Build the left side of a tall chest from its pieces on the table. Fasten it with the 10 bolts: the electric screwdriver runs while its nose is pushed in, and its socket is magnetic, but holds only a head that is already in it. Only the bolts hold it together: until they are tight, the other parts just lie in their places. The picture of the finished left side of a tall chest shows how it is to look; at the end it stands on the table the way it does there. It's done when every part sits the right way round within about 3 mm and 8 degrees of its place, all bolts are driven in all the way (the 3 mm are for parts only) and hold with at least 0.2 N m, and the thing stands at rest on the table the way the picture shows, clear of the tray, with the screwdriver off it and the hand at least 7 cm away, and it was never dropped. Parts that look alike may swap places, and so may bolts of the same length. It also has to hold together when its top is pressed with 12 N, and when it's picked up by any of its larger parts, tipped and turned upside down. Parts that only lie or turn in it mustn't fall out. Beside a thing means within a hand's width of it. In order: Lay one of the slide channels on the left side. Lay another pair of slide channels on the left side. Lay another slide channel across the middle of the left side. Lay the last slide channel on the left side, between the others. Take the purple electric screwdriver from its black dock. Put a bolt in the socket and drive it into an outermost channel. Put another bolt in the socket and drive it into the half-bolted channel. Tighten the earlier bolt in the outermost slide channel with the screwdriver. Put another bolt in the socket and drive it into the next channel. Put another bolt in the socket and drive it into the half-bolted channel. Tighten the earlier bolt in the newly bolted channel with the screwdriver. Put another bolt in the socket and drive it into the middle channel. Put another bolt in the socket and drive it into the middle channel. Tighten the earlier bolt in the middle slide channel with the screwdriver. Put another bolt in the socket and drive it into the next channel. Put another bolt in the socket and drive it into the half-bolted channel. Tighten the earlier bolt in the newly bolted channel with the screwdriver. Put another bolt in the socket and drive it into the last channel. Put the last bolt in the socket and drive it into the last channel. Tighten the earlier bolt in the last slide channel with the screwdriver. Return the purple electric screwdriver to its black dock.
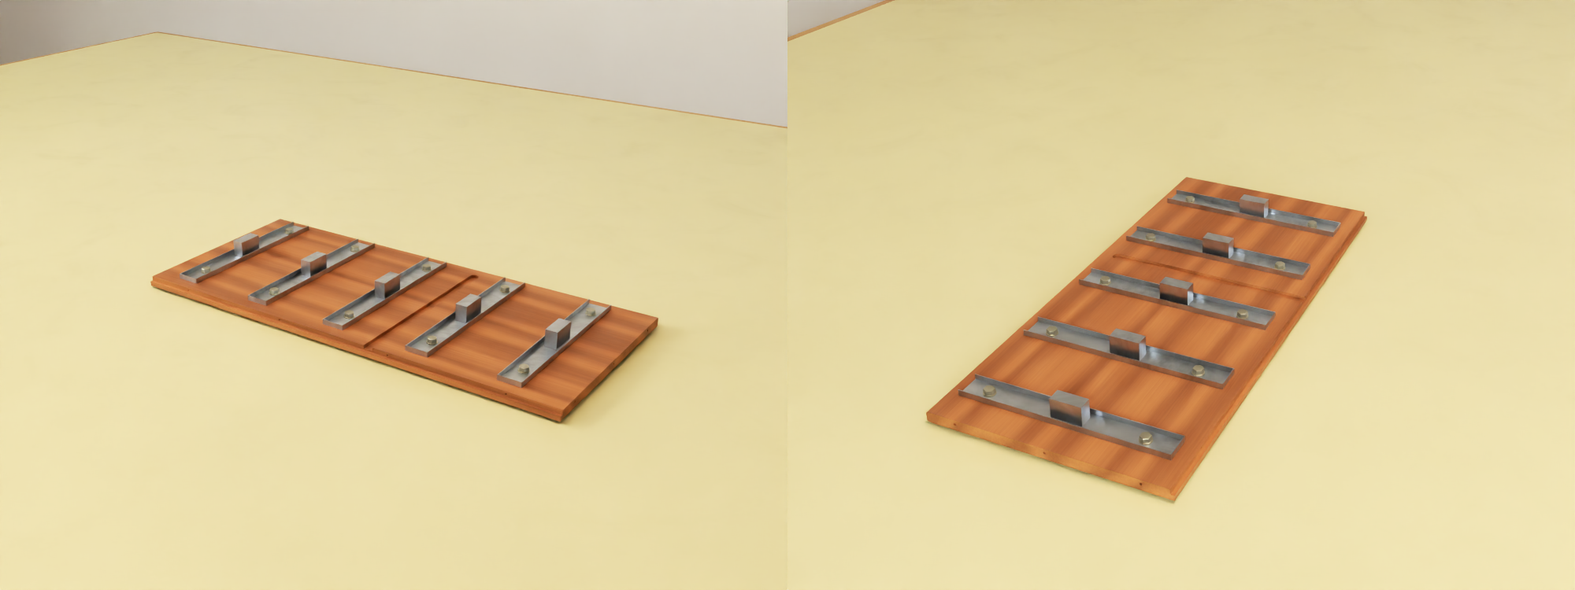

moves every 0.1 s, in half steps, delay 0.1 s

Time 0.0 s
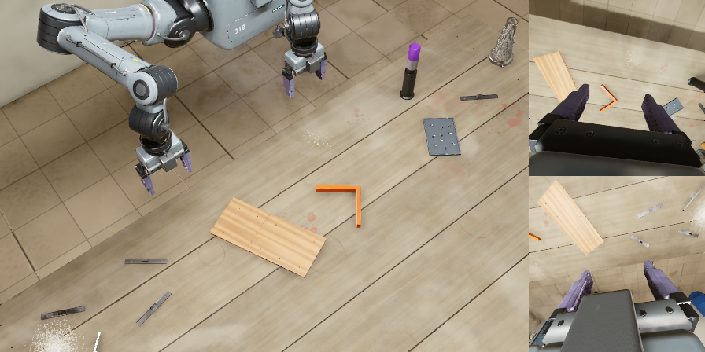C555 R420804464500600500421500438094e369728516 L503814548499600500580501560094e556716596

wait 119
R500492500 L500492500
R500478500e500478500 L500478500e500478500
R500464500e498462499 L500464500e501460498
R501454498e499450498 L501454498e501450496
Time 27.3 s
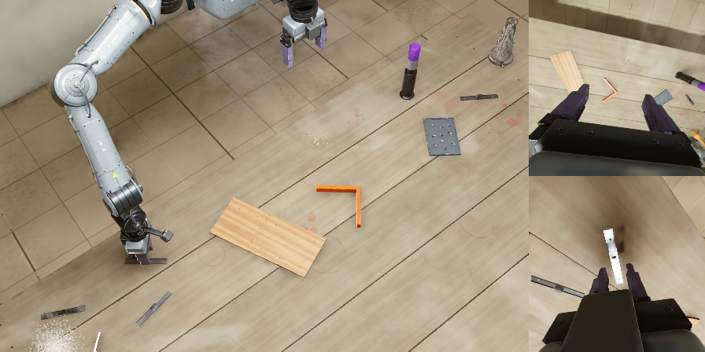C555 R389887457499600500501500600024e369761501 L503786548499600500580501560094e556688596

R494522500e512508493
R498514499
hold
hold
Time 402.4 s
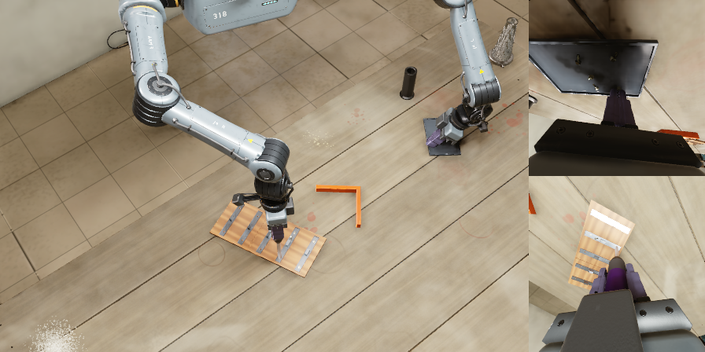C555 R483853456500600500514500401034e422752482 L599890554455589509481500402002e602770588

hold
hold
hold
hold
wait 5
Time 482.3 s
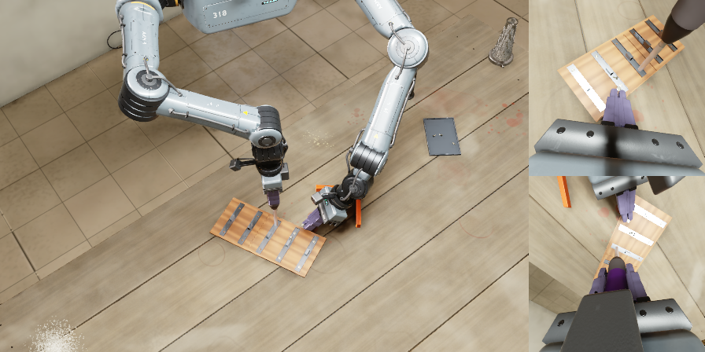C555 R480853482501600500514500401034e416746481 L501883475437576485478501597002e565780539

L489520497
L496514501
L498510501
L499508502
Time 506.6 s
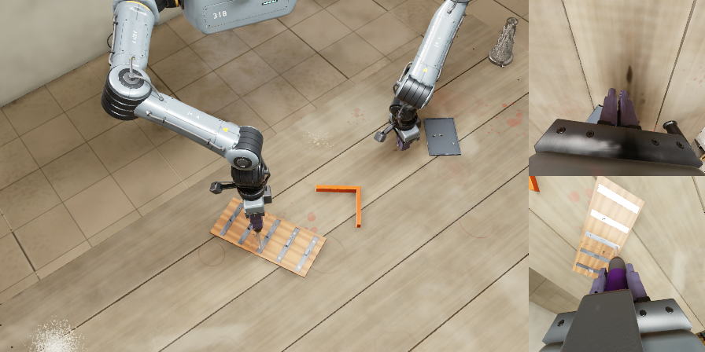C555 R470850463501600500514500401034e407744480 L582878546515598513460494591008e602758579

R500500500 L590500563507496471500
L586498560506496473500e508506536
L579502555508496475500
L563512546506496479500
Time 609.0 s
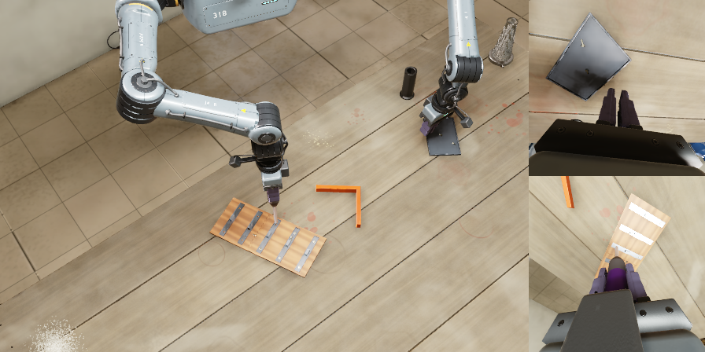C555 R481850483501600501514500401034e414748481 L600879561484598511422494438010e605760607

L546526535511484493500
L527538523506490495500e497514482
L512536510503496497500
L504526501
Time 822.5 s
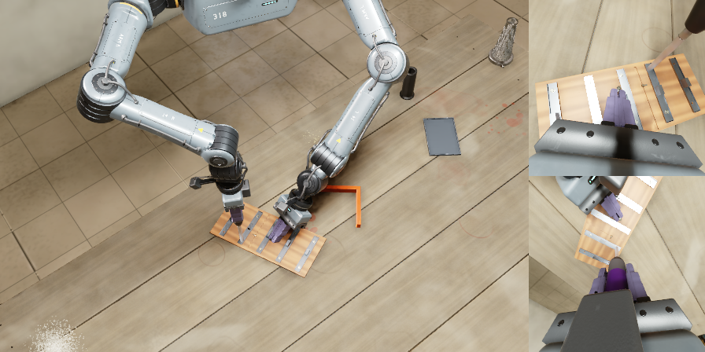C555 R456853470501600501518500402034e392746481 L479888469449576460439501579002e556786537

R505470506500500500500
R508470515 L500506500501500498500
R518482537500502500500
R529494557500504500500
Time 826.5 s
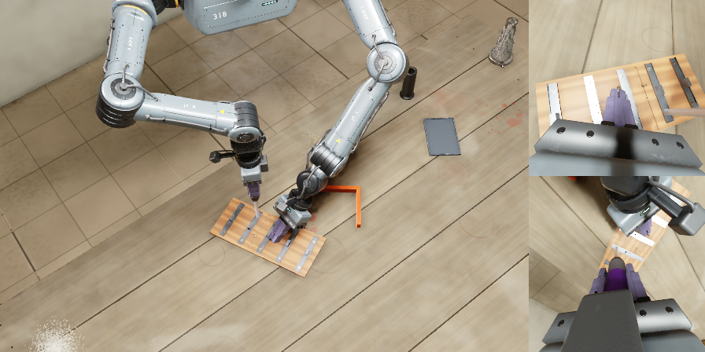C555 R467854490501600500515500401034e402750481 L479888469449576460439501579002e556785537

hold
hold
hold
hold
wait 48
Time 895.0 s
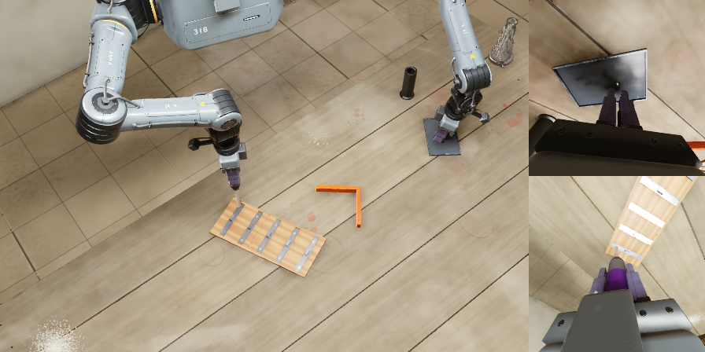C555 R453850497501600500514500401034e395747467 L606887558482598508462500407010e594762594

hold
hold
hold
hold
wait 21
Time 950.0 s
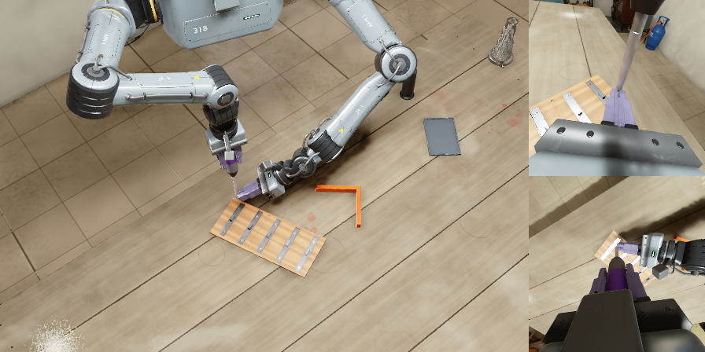C555 R454834498500600501592500539034e396728468 L454875498413546480478501597002e563798550

hold
hold
hold
L502500501
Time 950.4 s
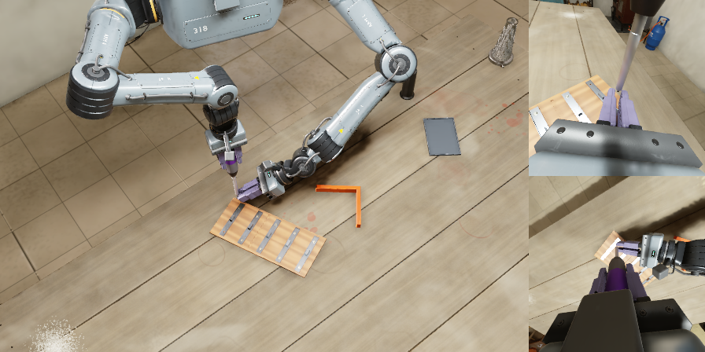C555 R454834498500600501592500539034e395728468 L454875498413546480478501597010e563798551

L510500501
L520500504
L535498502501498496500
R500498500500502500500 L547498497504492493500
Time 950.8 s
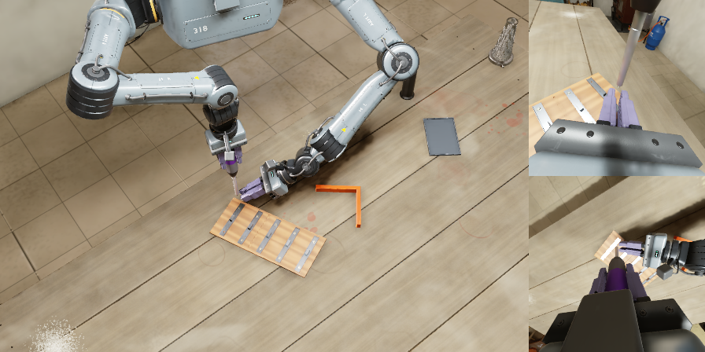C555 R454834498500600501592500539034e395728468 L460874498415548479476501597010e566796552

R499500496500510500500 L543502482508484488500
R495504490500522500500 L529508465510478480500
R489506482500544500500 L520510449513470472500
R487508475500564500500 L518514441516464469490
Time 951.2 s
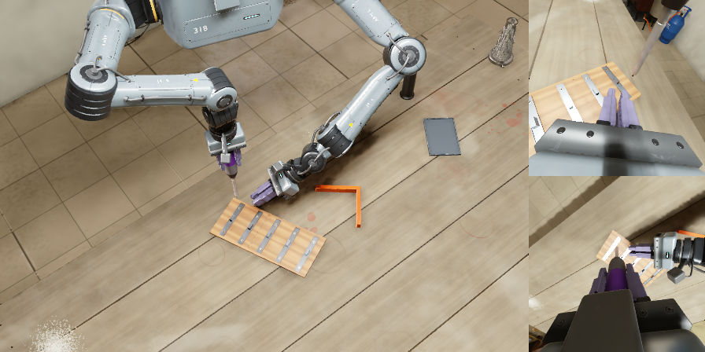C555 R453835496500600501598500521034e393730468 L466876491427561469461499592010e568794552

R485512468499580502500e471514500 L514516448513466472500
R483514466499588502500 L510516453509472478500
R483512466500592500500 L503520463507480483500
R483512466500592500500e466518500 L495526467503486489500
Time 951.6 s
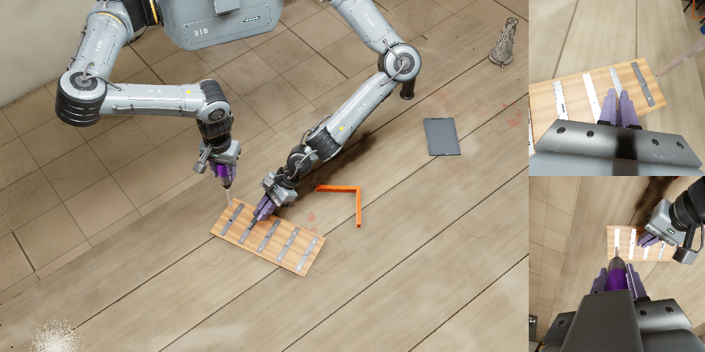C555 R449838488500600501590500456034e386735468 L469880480446575461442500581000e563796546

R481516465500592500500 L488534478e465512483
R483514468500590500500 L487534488501498498500
R487512469500580500500 L490522491
R487516473500568500500 L494514498
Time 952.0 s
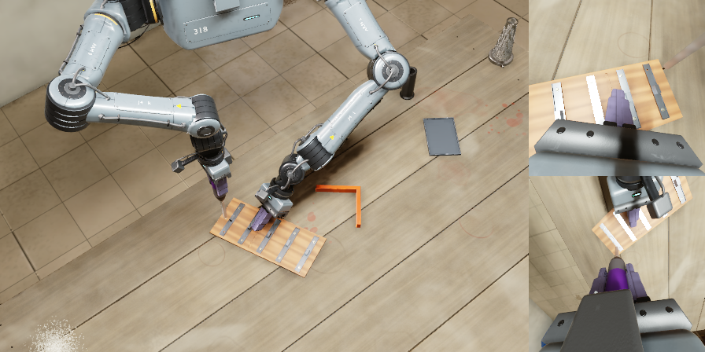C555 R445841481501600501542500409034e380739468 L466886477449576460439501579000e557799543

R489526480500552500500 L498510499
R493536488500534500500 L500508500
R495534494500518500500 L500506500
R499524498 L498506499
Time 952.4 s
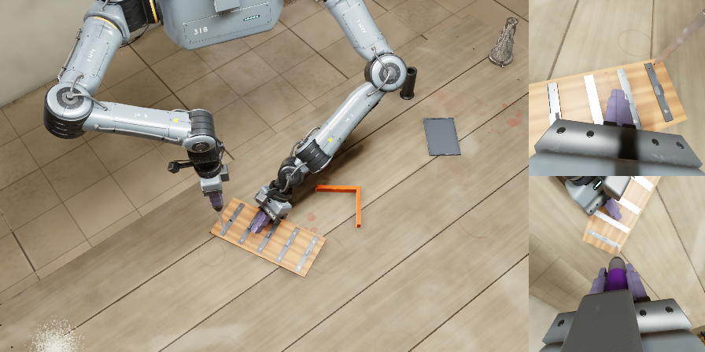C555 R443849478501600501515500401034e378745468 L466888477449576460439501579000e556799543

R500512500
R500502500
hold
hold
hold
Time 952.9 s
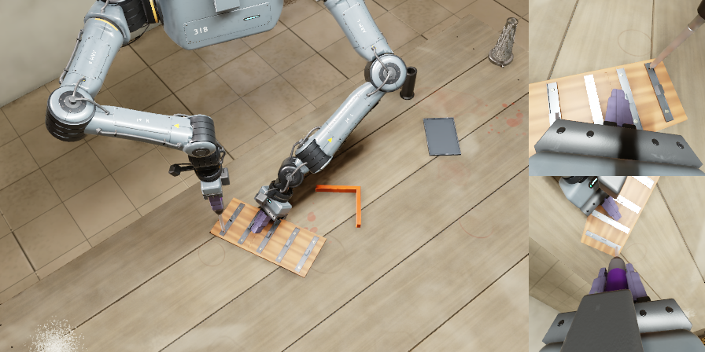C555 R443850477501600500515500401034e378746468 L466888477449576460439501579000e556799543

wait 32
R500500500
R500504500
R500504500
R500502500
R500502500
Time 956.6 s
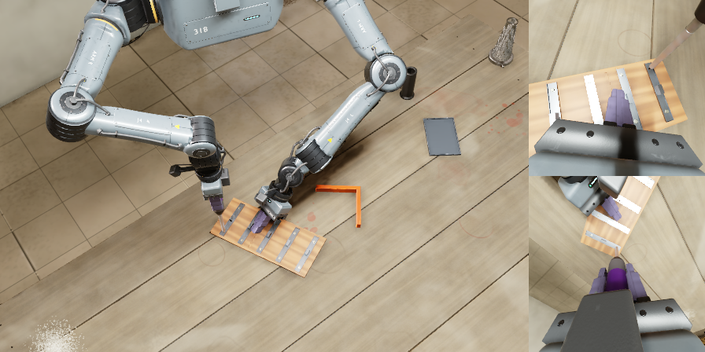C555 R443851477501600500515500401034e378746468 L466888477449576460439501579000e556799543

hold
R498498499
hold
R499498498
R501500498
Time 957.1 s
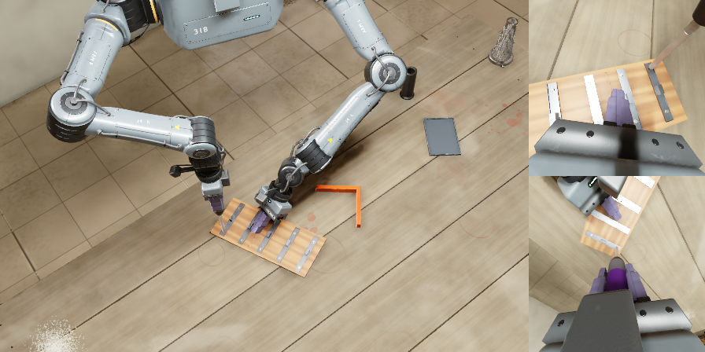C555 R443852477501600500515500401034e378747468 L466888477449576460439501579000e556799543

R500500500e502494499
hold
hold
hold
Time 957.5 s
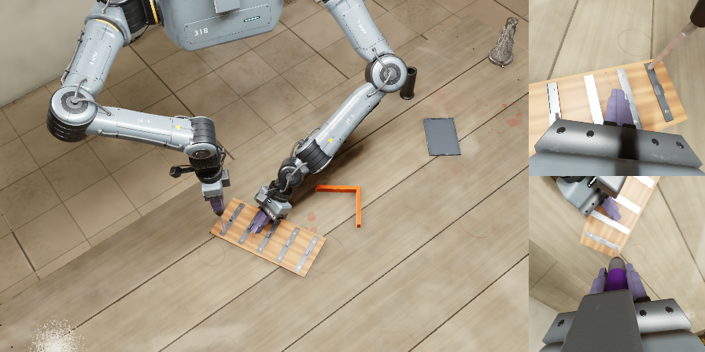C555 R443852477501600500514500401034e379746468 L466888477449576460439501579000e556800543

hold
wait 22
R500500500
hold
R500502500
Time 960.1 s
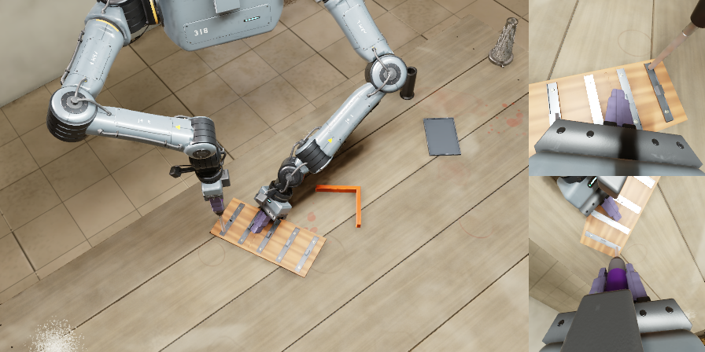C555 R443852477501600500515500401034e379746468 L466888477449576460439501579000e556800543

hold
R498500501
R496500501
hold
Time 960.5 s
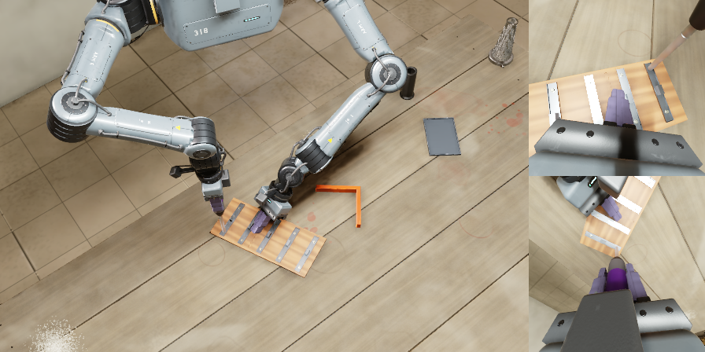C555 R443852478501600500515500401034e379747468 L466888477449576460439501579000e556800543

R498500499
R501500498
hold
hold
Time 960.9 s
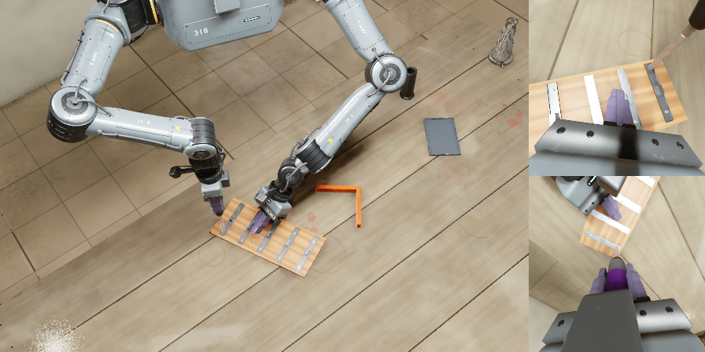C555 R443853477501600501515501401034e379747468 L466888477449576460439501579000e556800543

R502500501
hold
R500500500
hold
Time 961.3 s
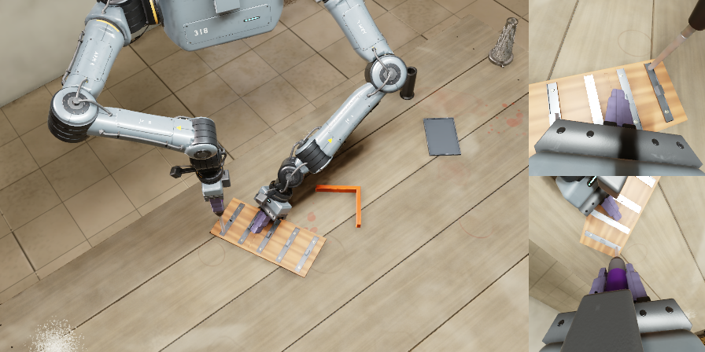C555 R443853477500600500515500401034e379747468 L466888476449576460439501579000e556800543

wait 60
R500502500
R500504500
R500506500
hold
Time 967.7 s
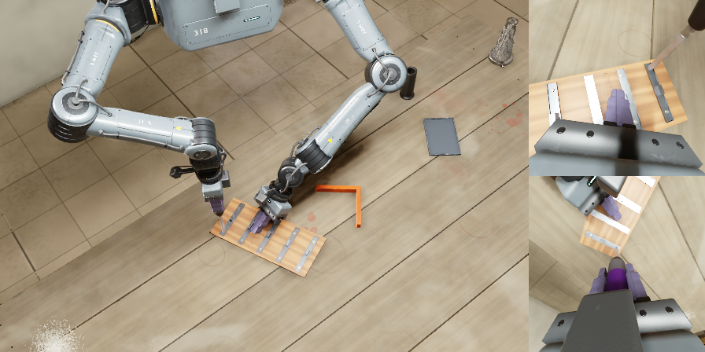C555 R443853477500600501515501401034e379747468 L466888476449576460439501579000e556800543

R500506500
hold
hold
hold
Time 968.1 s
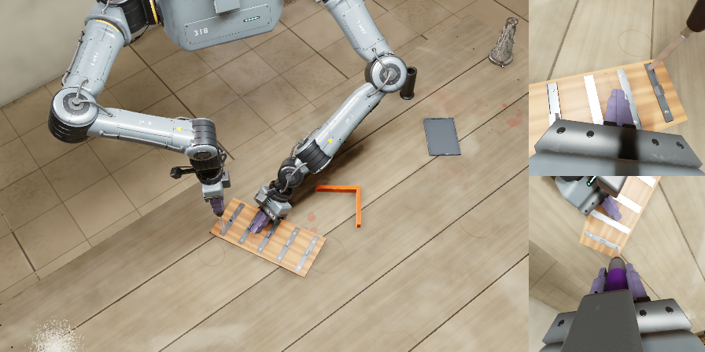C555 R443853477500600501515501401034e379747468 L466888476449576460439501579000e556800543

hold
hold
hold
hold
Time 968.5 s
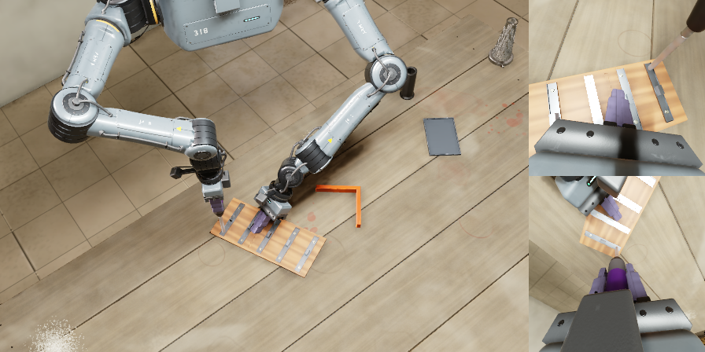C555 R443853477500600501515501401034e379747468 L466888476449576460439501579000e556800543

R498506499
hold
hold
R500506500
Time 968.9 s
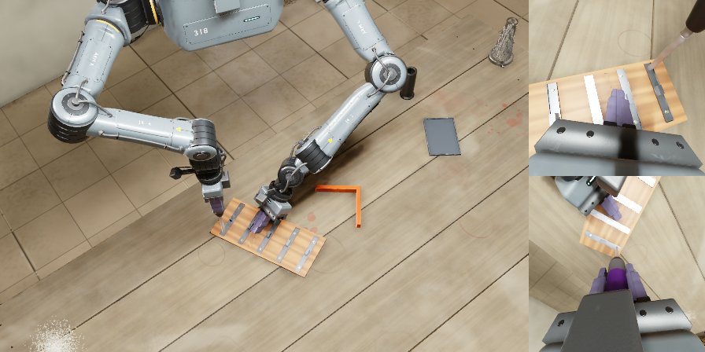C555 R443853477501600501515501401034e379747468 L466888476449576460439501579000e556800543

hold
hold
hold
hold
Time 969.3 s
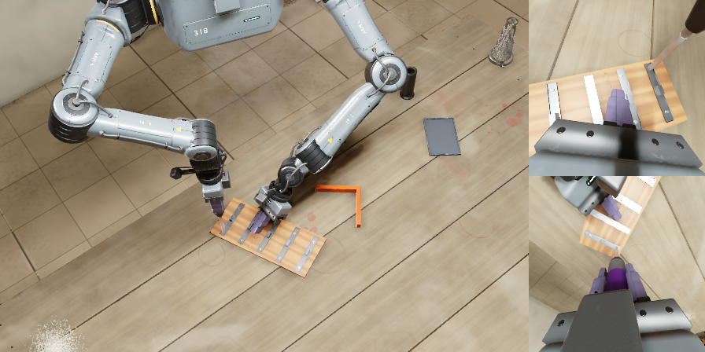C555 R443853477500600501515501401034e379747468 L466888476449576460439501579000e556800543

R500506500
hold
hold
hold
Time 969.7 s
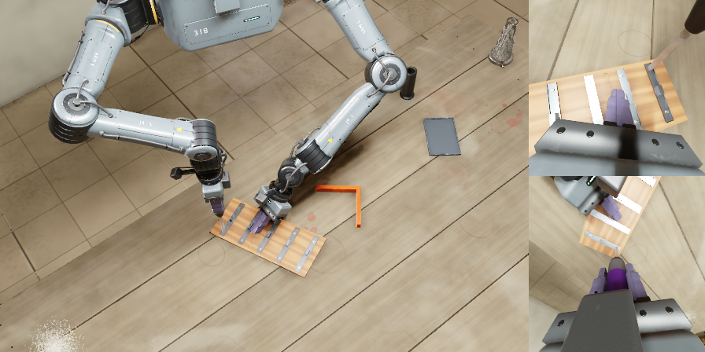C555 R443854477500600501515501401034e379747468 L466888476449576460439501579000e556800543

hold
R498506499
hold
R499506502
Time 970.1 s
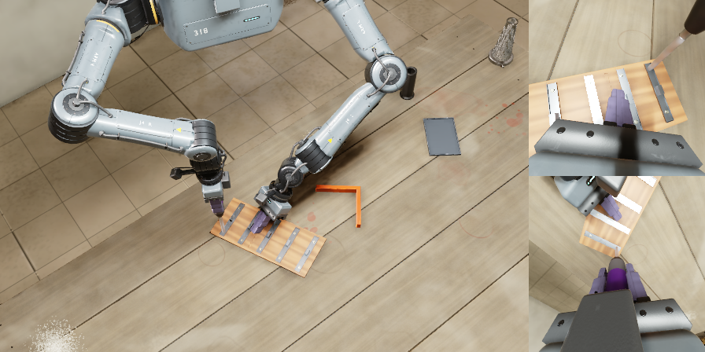C555 R443854477501600501515501401034e379747468 L466888476449576460439501579000e556800543

hold
R500506500
hold
hold
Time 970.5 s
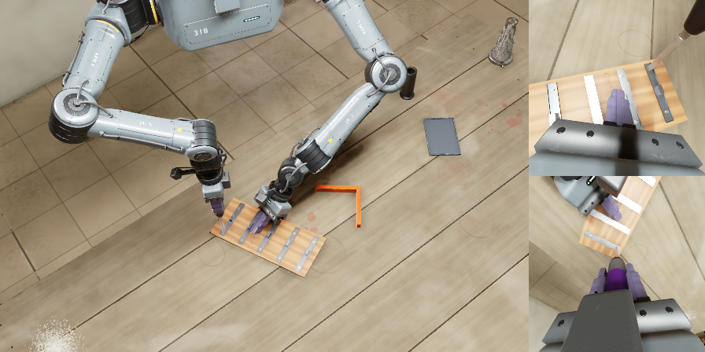C555 R443854477500600501515501401034e379748468 L466888476449576460439501579000e556800543

hold
hold
R500506500
hold
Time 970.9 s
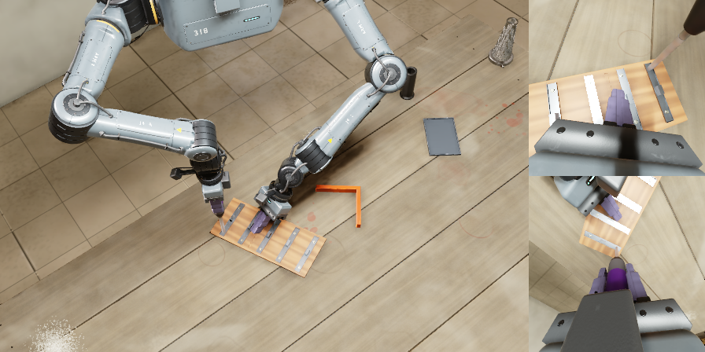C555 R443854477500600501515501401034e380748468 L466888476449576460439501579000e556800543

R500506500499502498500
hold
hold
hold
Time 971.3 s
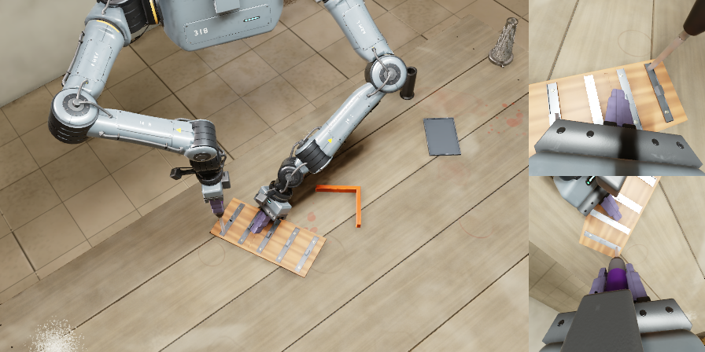C555 R443854477501600501514501401034e379748468 L466888476449576460439501579000e556800543

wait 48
R500504500
R500502500499494498500
R500498500501492498500
R500488500500494500500
R501480502
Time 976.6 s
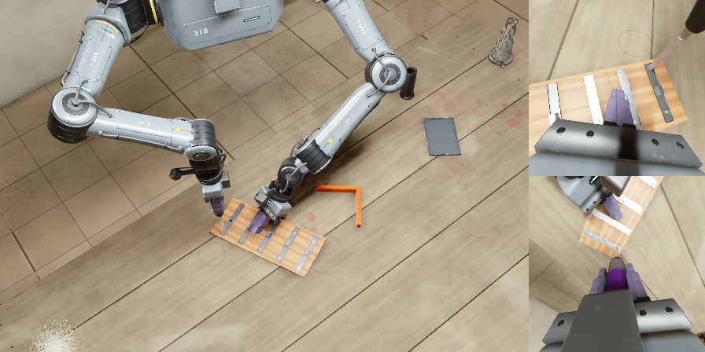C555 R443853477501600501519500402034e379747468 L466888476449576460439501579000e556800543

R504470507
R509472519500502500500
R521484540500504500500
R530494559500504500500e544502494
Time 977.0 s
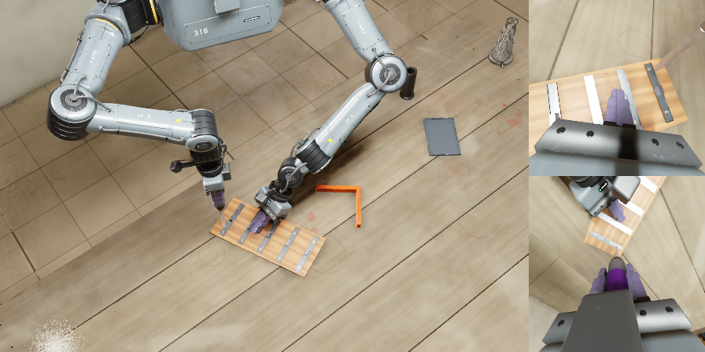C555 R446848484501600500517500401034e381745468 L465888476449576460439501579000e556800543

R533498569500504500500
R531500564500504500500
R523506547
R517510528
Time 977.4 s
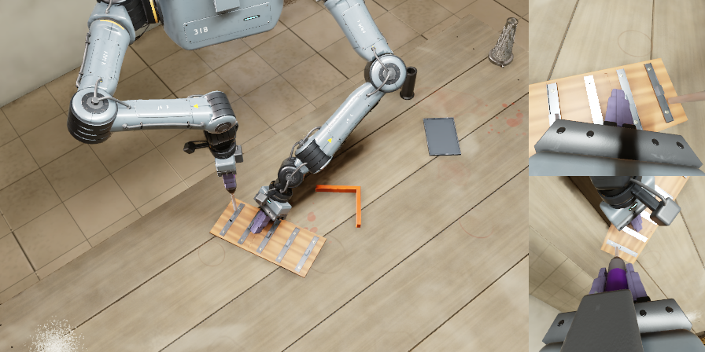C555 R453849496501600500515500401034e392747467 L465888476449576460439501579000e556800543

R506514514502502499500
R501516504
R500510500500500500500
R500504500
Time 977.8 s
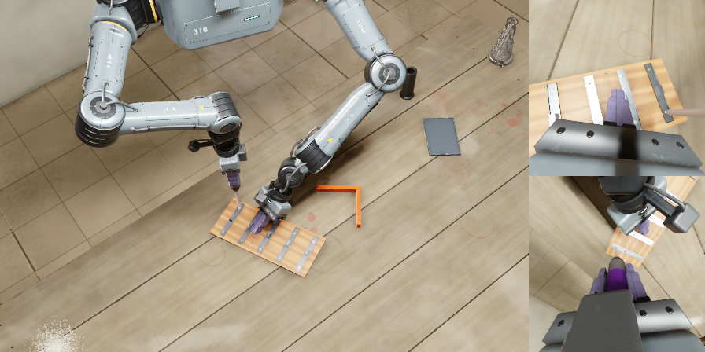C555 R453852497501600501514501401034e394750467 L465888476449576460439501579000e556800543

R500502500
R500504500
R500504500
R500504500
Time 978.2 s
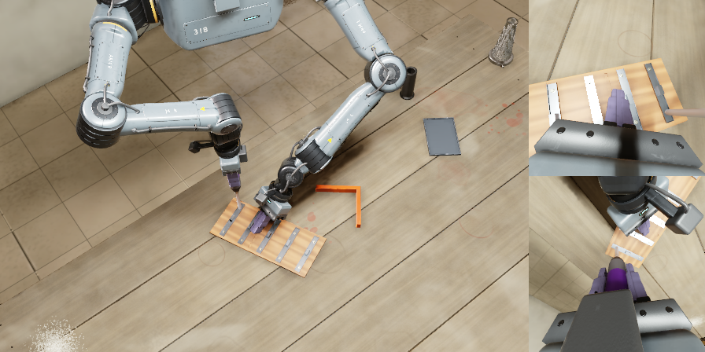C555 R453853497501600501514500401034e394751467 L465888476449576460439501579000e556800543

R500504500
R500502500
R500506500
hold
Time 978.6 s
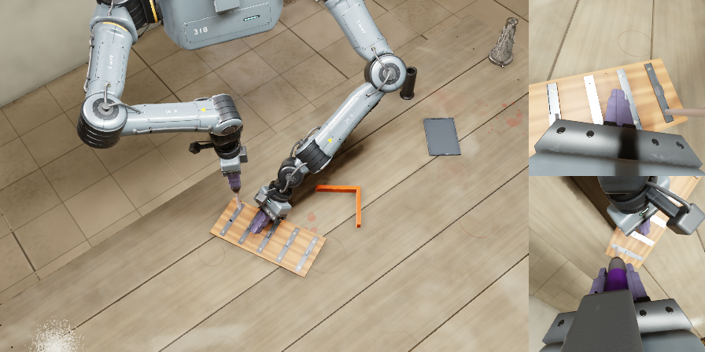C555 R453853497501600501514501401034e394751467 L465888476449576460439501579000e556799543

R499506502
hold
R500506500
hold
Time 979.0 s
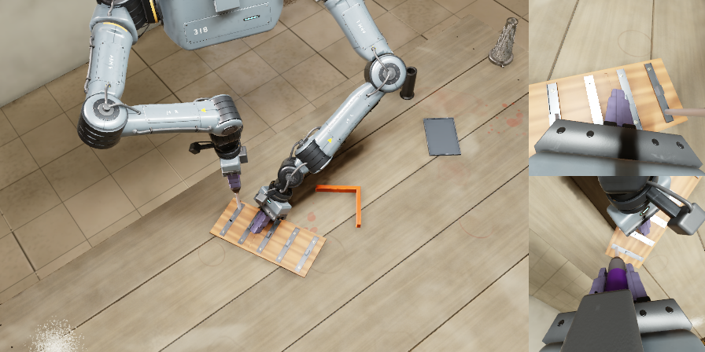C555 R453854497501600501514501401034e394751467 L465888476449576460439501579000e556800543

hold
R499506502
hold
hold
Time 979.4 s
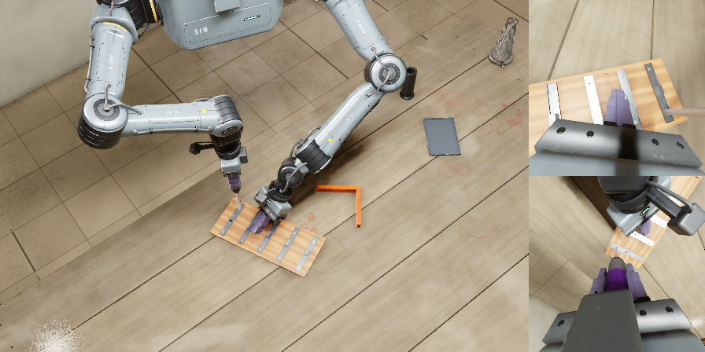C555 R453854497501600501514501401034e394752467 L465888476449576460439501579000e556800543

hold
hold
R500506500e502498501
hold
